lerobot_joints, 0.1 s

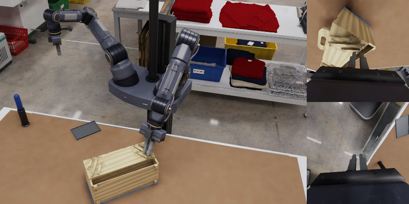R joints 120 48 128 102 -59 109 44, 232 -490 324, 0 0 -100, 71 71 0, 10. L joints -2 29 -13 101 -14 21 -10, 562 276 181, 46 -5 -89, 15 99 2, 11. Torso joints 518. Base. Camera 1377 706 1186, -71 -35 -62, -46 89 2
{"right_j1.pos": 119.8, "right_j2.pos": 48.1, "right_j3.pos": 127.9, "right_j4.pos": 101.5, "right_j5.pos": -59.2, "right_j6.pos": 108.9, "right_j7.pos": 44.0, "right_grip.pos": 9, "left_j1.pos": -1.7, "left_j2.pos": 29.3, "left_j3.pos": -12.9, "left_j4.pos": 101.3, "left_j5.pos": -14.1, "left_j6.pos": 20.7, "left_j7.pos": -9.8, "left_grip.pos": 10, "t1.pos": 517.9, "forward.pos": 0.0, "left.pos": 0.0, "turn_left.pos": 0.0}

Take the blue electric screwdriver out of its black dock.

{"right_j1.pos": 120.0, "right_j2.pos": 48.1, "right_j3.pos": 127.6, "right_j4.pos": 102.1, "right_j5.pos": -59.2, "right_j6.pos": 108.3, "right_j7.pos": 44.1, "right_grip.pos": 9, "left_j1.pos": -1.8, "left_j2.pos": 29.6, "left_j3.pos": -13.2, "left_j4.pos": 101.6, "left_j5.pos": -13.8, "left_j6.pos": 20.1, "left_j7.pos": -10.0, "left_grip.pos": 10, "t1.pos": 546.6, "forward.pos": 0.0, "left.pos": 0.1, "turn_left.pos": 0.0}
